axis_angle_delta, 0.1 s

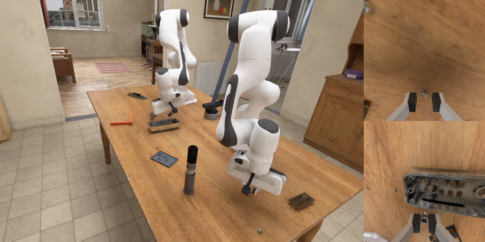R 334 -3 85, -19 1 -98, 98 -2 -19, 12. L 322 667 55, 0 0 -100, 45 -89 0, 23. Camera 879 1028 630, -47 -76 -45, -87 50 6

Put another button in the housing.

right position: -0.7 1.6 -1.3; rotation: 0.84 0.27 -0.47 0.8; gripper: 0.0
left position: 0.0 0.0 0.0
